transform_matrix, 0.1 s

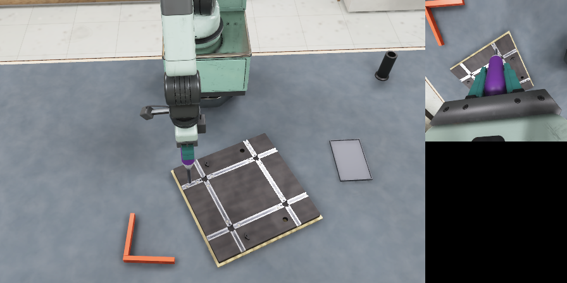R 397 -62 203, 0 0 -100, -100 -4 0, 34. Camera 1001 -31 1071, -58 3 -81, 5 100 0
matrix: 0.039 -0.999 -0.003 0.397 -0.999 -0.039 0.001 -0.062 -0.001 0.003 -1.000 0.203; gripper: 0.034

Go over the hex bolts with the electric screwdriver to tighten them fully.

matrix: 0.039 -0.999 0.000 0.399 -0.999 -0.039 -0.002 -0.068 0.002 0.000 -1.000 0.199; gripper: 0.025
